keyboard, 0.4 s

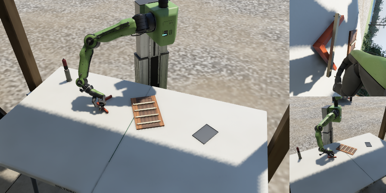R -316 1150 1227, 18 57 -80, 92 20 35, 0, tips 18 40 106, 20 52 108, 6 44 68, -10 41 61. Base. Camera 1197, -1 65 76, 100 1 0

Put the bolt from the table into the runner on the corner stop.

> a2 f5 w1 e1
